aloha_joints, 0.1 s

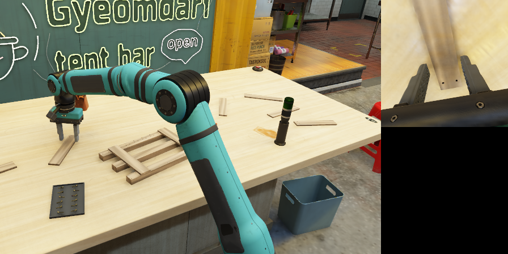R joints -14 30 78 0 72 55, 907 216 26, 1 0 -100, 64 77 0, 48. Base. Camera -274 584 725, 68 -56 -47, -60 -80 7
[-0.251, 0.516, 1.357, -0.008, 1.263, 0.952, 0.44, 0.000, 0.000, 0.000]

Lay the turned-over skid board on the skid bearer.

[-0.251, 0.520, 1.367, -0.008, 1.249, 0.952, 0.44, 0.000, 0.000, 0.000]
